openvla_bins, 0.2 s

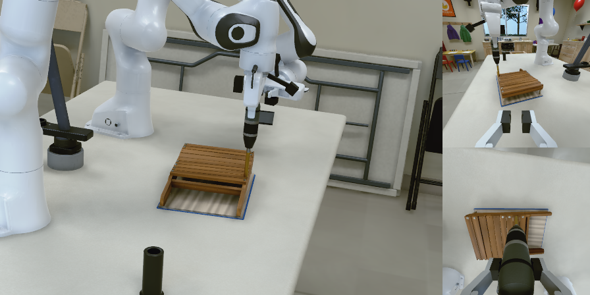R 79 -95 1772, -8 94 34, -14 33 -93, 37. L 131 -165 2127, -44 34 -83, -89 -22 39, 14. Camera 751, 8 -94 -34

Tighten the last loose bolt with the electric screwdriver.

128 130 129 128 128 128 4 128 128 128 128 128 128 44
